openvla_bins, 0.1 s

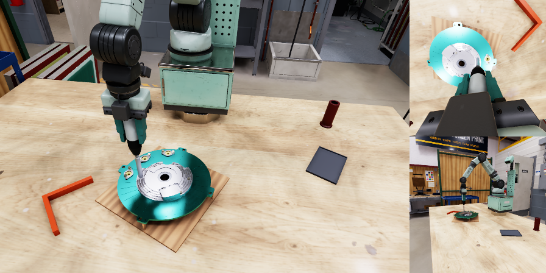R -174 -1 637, -3 78 63, -99 -10 8, 35. Camera 600, 3 -78 -62

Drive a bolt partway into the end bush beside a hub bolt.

124 122 127 128 128 128 0
